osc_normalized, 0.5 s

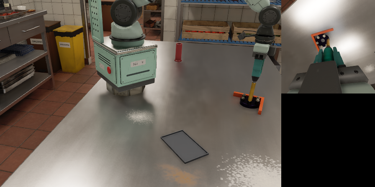R 360 -460 928, 0 -1 -100, -90 -43 0, 33. Camera -540 -1012 1318, 47 76 -46, 85 -53 0

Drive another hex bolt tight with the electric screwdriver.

[0.001, 0.001, -0.016, 0.000, 0.000, 0.000, 1.00]
